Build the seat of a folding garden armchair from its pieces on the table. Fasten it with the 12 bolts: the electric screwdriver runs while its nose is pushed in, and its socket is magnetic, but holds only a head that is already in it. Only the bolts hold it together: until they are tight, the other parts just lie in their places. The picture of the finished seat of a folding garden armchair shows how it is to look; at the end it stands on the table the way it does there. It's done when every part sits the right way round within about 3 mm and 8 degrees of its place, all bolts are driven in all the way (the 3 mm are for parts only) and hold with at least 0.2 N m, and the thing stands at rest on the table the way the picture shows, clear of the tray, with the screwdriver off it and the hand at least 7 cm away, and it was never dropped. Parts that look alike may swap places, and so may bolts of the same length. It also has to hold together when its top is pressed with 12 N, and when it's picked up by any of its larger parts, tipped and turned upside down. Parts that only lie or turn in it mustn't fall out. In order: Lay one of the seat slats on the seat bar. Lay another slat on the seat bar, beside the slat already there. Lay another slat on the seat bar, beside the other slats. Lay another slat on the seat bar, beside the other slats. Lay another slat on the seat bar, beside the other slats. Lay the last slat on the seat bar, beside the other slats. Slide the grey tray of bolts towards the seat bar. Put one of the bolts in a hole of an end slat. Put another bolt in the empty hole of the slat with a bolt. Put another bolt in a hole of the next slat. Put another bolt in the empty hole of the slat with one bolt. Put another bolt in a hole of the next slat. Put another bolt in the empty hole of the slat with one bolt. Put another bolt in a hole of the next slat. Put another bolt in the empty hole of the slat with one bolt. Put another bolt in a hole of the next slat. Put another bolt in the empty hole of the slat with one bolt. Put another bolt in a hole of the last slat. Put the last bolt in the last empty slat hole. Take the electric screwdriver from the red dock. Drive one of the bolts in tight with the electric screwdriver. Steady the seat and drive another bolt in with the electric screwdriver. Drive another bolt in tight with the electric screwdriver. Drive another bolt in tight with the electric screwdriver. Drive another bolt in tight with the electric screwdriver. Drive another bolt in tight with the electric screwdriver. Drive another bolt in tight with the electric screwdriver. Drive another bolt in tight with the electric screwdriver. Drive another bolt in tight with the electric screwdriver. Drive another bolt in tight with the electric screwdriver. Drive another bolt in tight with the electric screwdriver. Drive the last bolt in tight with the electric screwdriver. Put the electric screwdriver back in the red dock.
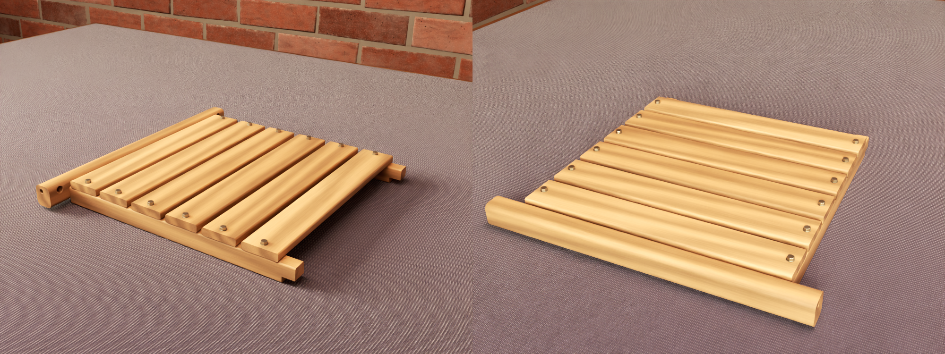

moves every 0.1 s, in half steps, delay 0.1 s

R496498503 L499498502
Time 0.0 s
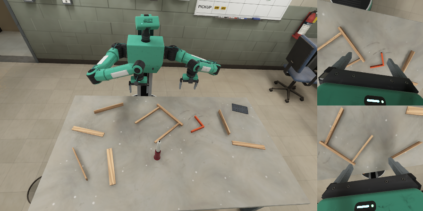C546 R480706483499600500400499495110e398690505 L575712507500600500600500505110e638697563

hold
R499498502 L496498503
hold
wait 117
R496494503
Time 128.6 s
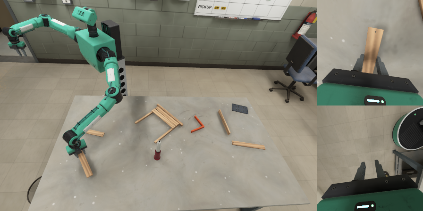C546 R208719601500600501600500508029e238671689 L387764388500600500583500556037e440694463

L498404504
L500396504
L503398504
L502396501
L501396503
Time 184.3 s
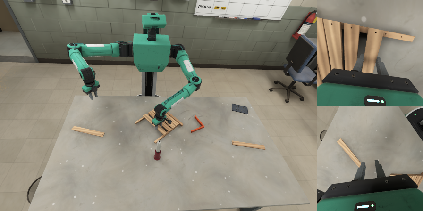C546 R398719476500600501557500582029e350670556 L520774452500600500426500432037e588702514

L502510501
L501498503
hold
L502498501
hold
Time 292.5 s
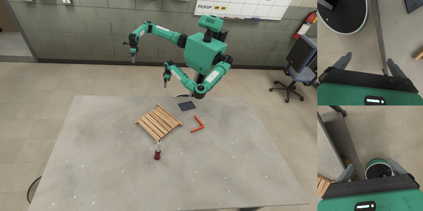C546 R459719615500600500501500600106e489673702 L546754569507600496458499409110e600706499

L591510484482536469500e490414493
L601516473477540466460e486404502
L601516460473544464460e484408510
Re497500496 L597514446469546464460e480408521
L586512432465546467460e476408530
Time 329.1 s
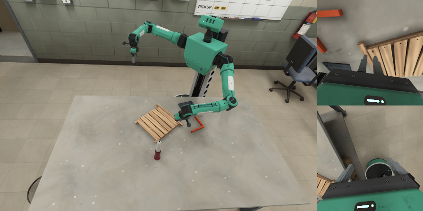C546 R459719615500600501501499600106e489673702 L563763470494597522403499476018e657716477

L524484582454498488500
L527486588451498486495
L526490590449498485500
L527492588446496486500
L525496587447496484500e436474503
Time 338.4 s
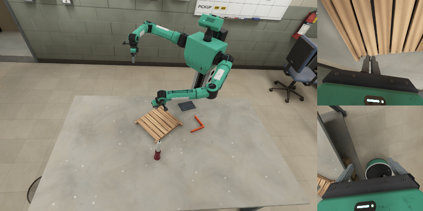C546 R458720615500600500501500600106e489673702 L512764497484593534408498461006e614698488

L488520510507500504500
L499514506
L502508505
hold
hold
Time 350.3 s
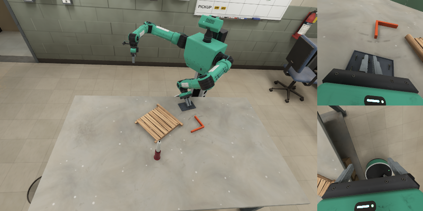C546 R459719615500600500501500600106e489674702 L594774518537556426410500456013e604683494

L503508499
L503508499
L502508501
L504508502
L503506499
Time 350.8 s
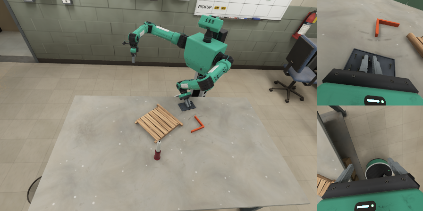C546 R459719615500600500501500600106e489674702 L594776518537556426410500456013e603686494

L503504499500500500487
L503498499
hold
L503500499
hold
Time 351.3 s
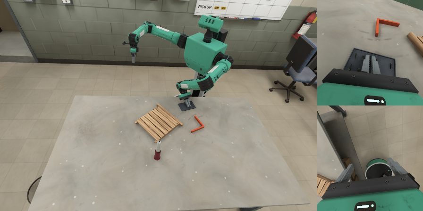C546 R458719615500600501501499600106e489674702 L594776517537556426410501456006e603686494

hold
hold
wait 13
L502498501
L502492501
L502484501
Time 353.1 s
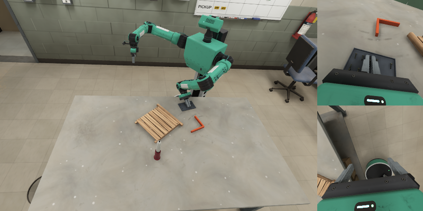C546 R459719615500600500501500600106e489674702 L594776518537556426410501456006e603685494

L501472498
L497464492504500502500
L489460477511500505500
L481458461520502510500
L474460446530502515500
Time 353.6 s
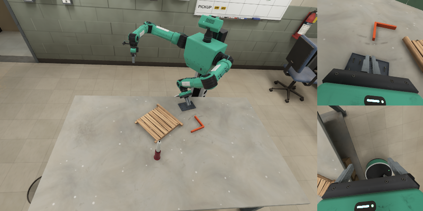C546 R458719615500600500501500600106e489674702 L591766512533566432410501456006e612675489

L464464434537502519500
L458470425541502521500
L452478422543502522500e615480460
L449488420545502523500
L448494422546504524500
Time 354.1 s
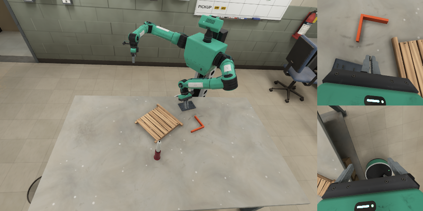C546 R459719615500600500501500600106e489674702 L579760493520590460409501458006e642668477

L450500418548504524500
L450502416548502524500
L450504418546502524500e531542491
L446504421546502524500
L446502421546502524500
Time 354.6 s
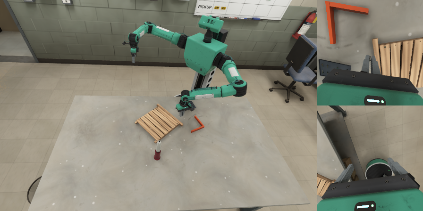C546 R459719615500600500501500600106e489675702 L563761469496600508408500460006e655678473

L450502425545502521500e469556500
L457510438538502517500
L465514453530500515500
L478522473520500510500
L488522487510500503500
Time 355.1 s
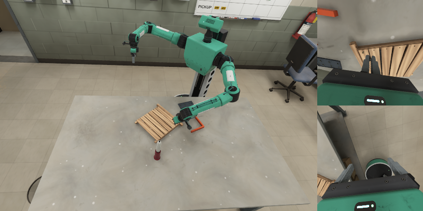C546 R459719615500600501501499600106e489674702 L554764455484592536408499461006e647691474

L496516498504500502500
L499510502
hold
hold
hold
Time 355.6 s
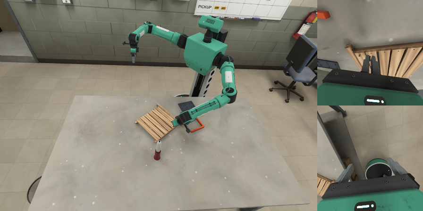C546 R459719615500600500501500600106e489674702 L553766455483592536408499461006e645694474

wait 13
L502500501
L501502498
L500506496
L501508498
L503508499
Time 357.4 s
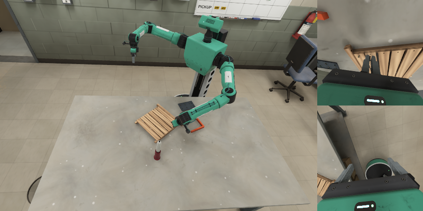C546 R459719615500600500501500600106e489674702 L553768454483592537408499461006e644695475

L503506499500500500500
L502504501
L501502503
L501502503
hold
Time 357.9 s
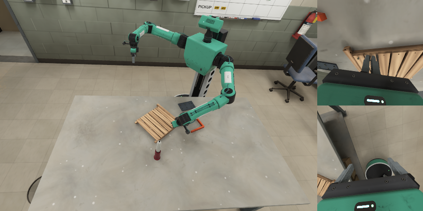C546 R459719615500600500501500600106e489674702 L553769454483592537408499461006e644696475

L501500503
hold
L501500503
L501500503
L501500503
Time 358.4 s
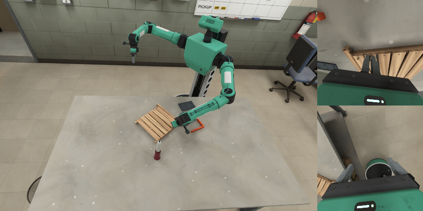C546 R459719615500600500501500600106e489674702 L553770455483592537408499461006e643696475

L501502503
hold
L502504501
hold
L503502499
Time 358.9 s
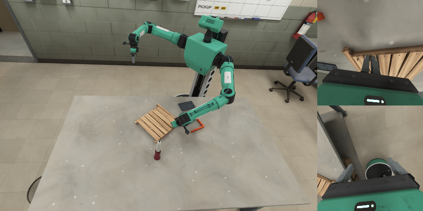C546 R459719615500600500501500600106e489674702 L553771455483592537408499461006e643697475

L501498498
hold
L500498500500500500514
L500498500500500500512
hold
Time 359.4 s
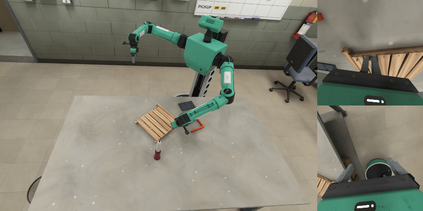C546 R459719615500600500501500600106e489674702 L552771454483592537408499461018e643697475

hold
hold
L502492501
L502488501
L504486502
L504490502
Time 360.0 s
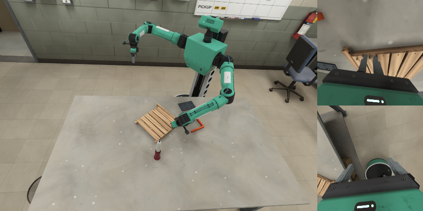C546 R459719615500600500501500600106e489674702 L552770454483592537408499461018e643696475

L503494499
L502496501
hold
hold
hold
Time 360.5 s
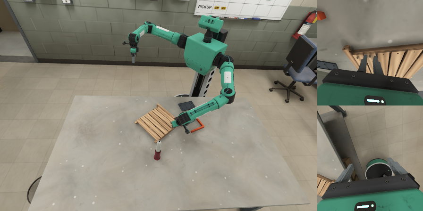C546 R459719615500600500501500600106e489674702 L552769454483592537408499461018e643696475

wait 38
L502496501
L502490501
L505482507496500498500
L511476519491500495500
L518474536481500493500
L526476556474500489500
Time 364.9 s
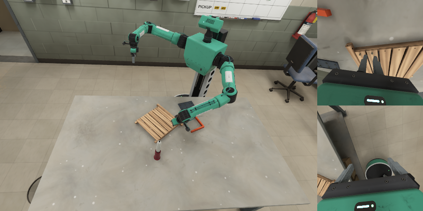C546 R459719615500600501501499600106e489674702 L554764458487594530408499461018e647691474

L533480573467500485500e527446496
L537486582460498482503
L540490585458498481500
L540492585458500481500
L539496587456500480500e455454513
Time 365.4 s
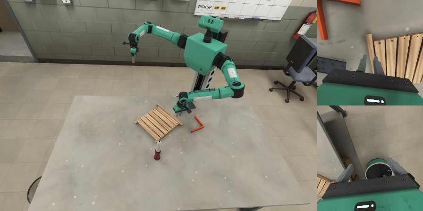C546 R459719615500600500501500600106e489674702 L564761480502600494408499460021e651677474

L538498589456498480500
L538496589457498478500
L537496586457498478500
L537500586459498479500e391482541
L541508588459498479500
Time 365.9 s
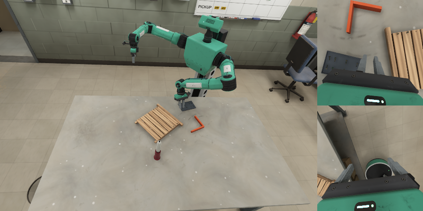C546 R459719615500600501501499600106e489674702 L574761505521585452409500459021e630668481

L539516587459498479500
L537522586459498479500
L533526575464498482500e384542573
L530528560469498486500
L526530538476498490500
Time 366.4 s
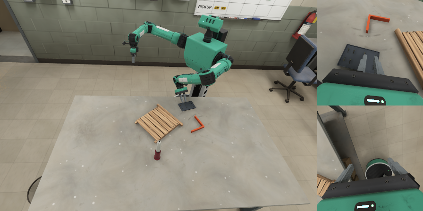C546 R458719615500600500501500600106e489674702 L582767524533562429409500458021e599676498

L523530516486498493500
L517522502494498495500
L511516496
L505508498
L503502499
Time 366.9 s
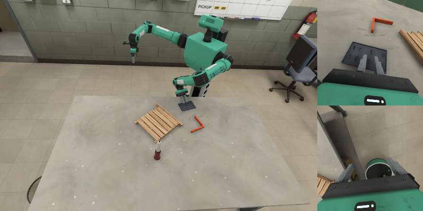C546 R459719615500600500501500600106e489674702 L585772526536555425410501457021e595683502

hold
hold
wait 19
L503500499499502502492
L503504499501504503500
L502508501501506503500
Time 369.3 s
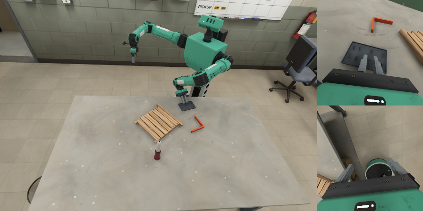C546 R459719615500600500501500600106e489674702 L585773525534556425409500458013e595683502

L504510502
L504510502500504500500
L503510499
L503508499
L502508501
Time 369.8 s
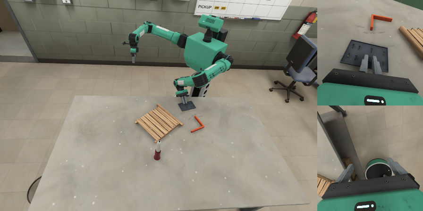C546 R459719615500600500501500600106e489674702 L586776526532556424408500461013e594685502

L502508501
L502506501
L503498499500500500487
hold
L503500499
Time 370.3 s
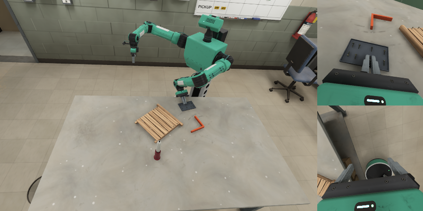C546 R458719615500600500501500600106e489674702 L585776526532556423408500461006e594685503

hold
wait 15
L503498499
L503494499
L501486498
L498474499
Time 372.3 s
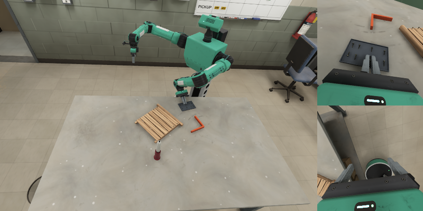C546 R458719615500600500501500600106e489674702 L585776526532556423408500461006e594684502

L495464497504498502500
L484460492509496505500
L471462483516494508500
L452464476523490512500
L435466469530486515500
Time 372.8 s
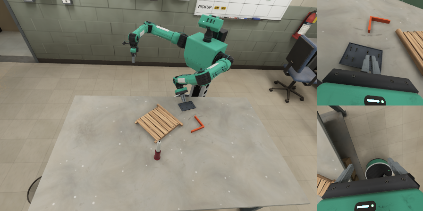C546 R459719615500600500501500600106e489674702 L578766522532566432410500457006e602675496

L423470465536484518500
L417474465538484522500e552488464
L413482463539484524500
L411488459538484526500
L407496457537484528500
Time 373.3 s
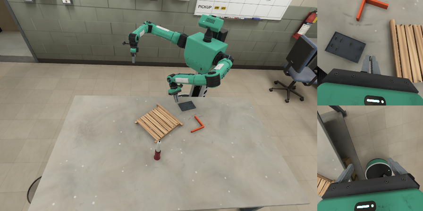C546 R459719615500600500501500600106e489674702 L555760512525590465418501443006e615674487

L406500459536484530500e520532483
Re498500495 L406502459536484532500
L405502461535482533500e505542494
L405506465535482533500
L403500466534484535500
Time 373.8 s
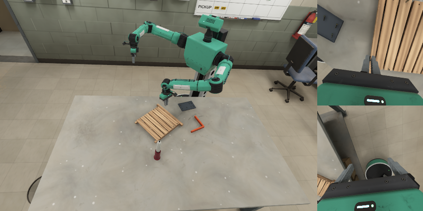C546 R458719615500600500501500600106e489673702 L529760501501600499428500431006e618684484

L405506465532484534500
L409504463530484533500e479552514
Re496508494 L423510465525484531500
L439516474519488525500
L463522485512492515500
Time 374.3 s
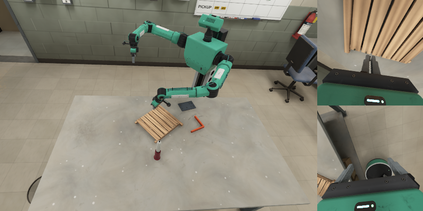C546 R459720615500600501501499600106e489674702 L508762492474594521437500422006e614697487

L480522495506496510500
L495520502
L501512503
hold
hold
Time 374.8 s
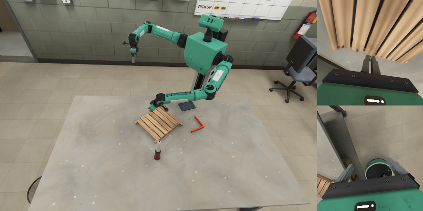C546 R459719615500600500501500600106e489674702 L503766491468592524439500420006e613701488

hold
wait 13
L504500500
L507504499
L507506499
L504506500
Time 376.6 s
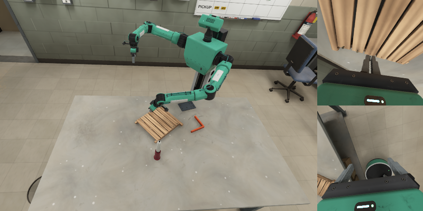C546 R459719615500600500501500600106e489674702 L504767491468592524439500421006e614701488

L504506502
L502506501
L503504499
L502500501
L502498501
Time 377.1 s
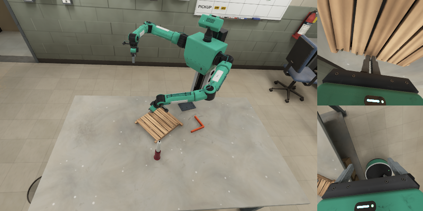C546 R458719615500600500501500600106e489674702 L504769491468592524439500421006e614702488

L502500501
L502500501
hold
L501500503
hold
L502500501
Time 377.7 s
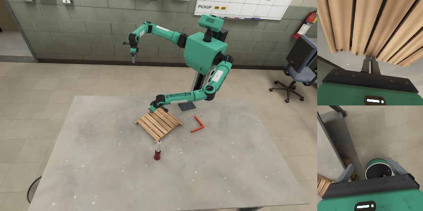C546 R458719615500600500501500600106e489674702 L504770492468592524439500421006e613703489

L502502501
L503504499
L503504499
L504502500
hold
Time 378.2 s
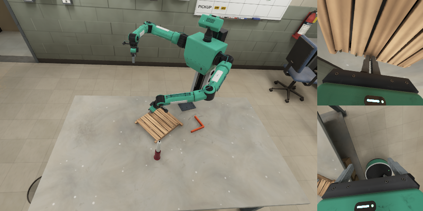C546 R459719615500600500501500600106e489674702 L504771491468592524439500421006e613703489

hold
hold
L504500502500500500514
L504498502500500500512
hold
L503498499
